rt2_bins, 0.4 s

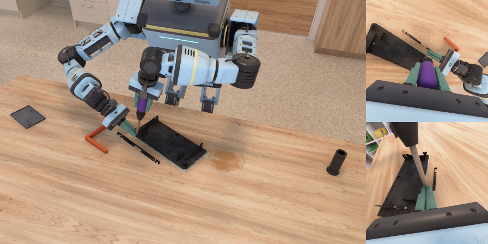R 489 -83 74, 14 83 -54, 98 -17 -1, 1. L 498 -32 230, -5 -25 -97, 1 -97 25, 34. Base. Camera 1341 382 942, -73 -22 -65, -30 95 1

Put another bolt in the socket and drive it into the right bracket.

0 129 129 127 154 124 127 255 128 128 128 128 128 128 196 128 128 128
